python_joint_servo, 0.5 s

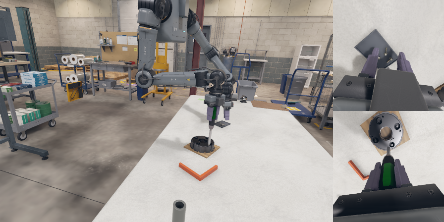R joints -9 4 -13 109 9 -101 41, 372 -189 207, 0 0 -100, 60 80 0, 28. L joints 31 41 -75 82 -42 -35 124, 400 233 66, 15 -6 -99, 31 -95 10, 44. Torso joints 638. Base. Camera 525 -1080 549, -40 85 -34, 90 43 4
right.servo_j([-0.150, 0.064, -0.227, 1.911, 0.159, -1.754, 0.717])
right.gripper.move(0.028)
left.servo_j([0.547, 0.721, -1.302, 1.435, -0.729, -0.612, 2.170])
left.gripper.move(0.044)
torso.move(0.638)
base.move(0.000, 0.000, 0.000)

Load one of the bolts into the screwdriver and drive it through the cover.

right.servo_j([-0.152, 0.066, -0.230, 1.900, 0.159, -1.740, 0.721])
right.gripper.move(0.000)
left.servo_j([0.547, 0.722, -1.301, 1.436, -0.730, -0.612, 2.171])
